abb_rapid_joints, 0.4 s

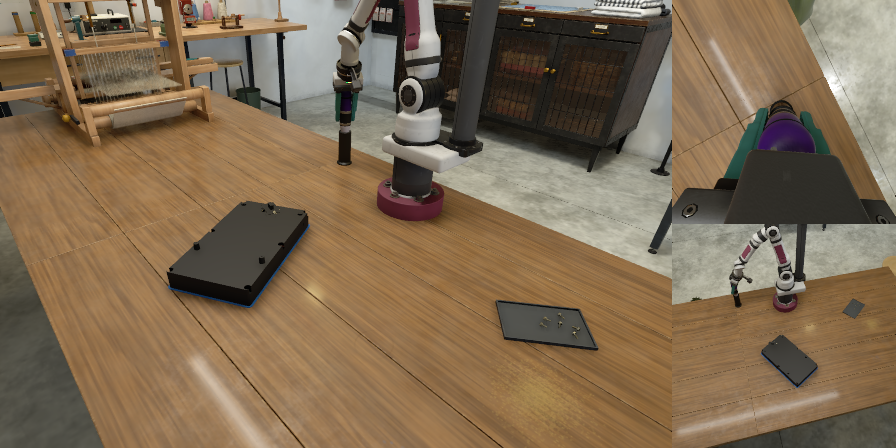R joints 94 7 136 -30 26 43, -61 -322 147, -17 -26 -95, -84 55 0, 34. Camera 803 615 538, -57 -64 -52, -75 66 1
MoveAbsJ [94.3,7.2,135.9,-30.2,26.2,42.8], vmax, fine, tool0;
g_MoveTo 34.4;

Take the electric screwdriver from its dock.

MoveAbsJ [94.6,4.7,134.5,-27.4,30.1,37.5], vmax, fine, tool0;
g_MoveTo 24.5;
